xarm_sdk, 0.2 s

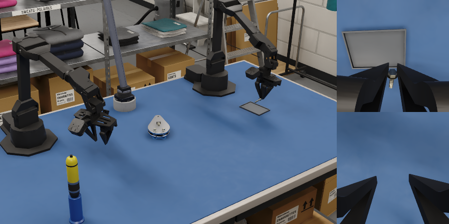R 418 -342 138, -8 16 -98, 91 41 -1, 40. L 375 472 75, -2 -11 -99, 100 2 -2, 10. Camera 1790 -1032 1016, -73 52 -45, 58 82 1
right.set_servo_cartesian([417.9, -342.0, 138.2, -179.4, -10.5, 114.1])
right.set_gripper_position(520)
left.set_servo_cartesian([374.9, 472.1, 75.2, -178.7, 6.4, 91.4])
left.set_gripper_position(133)

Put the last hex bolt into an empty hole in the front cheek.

right.set_servo_cartesian([417.9, -342.0, 138.4, -179.5, -10.5, 114.1])
left.set_servo_cartesian([366.4, 439.5, 92.5, -176.7, -0.9, 83.9])
left.set_gripper_position(76)
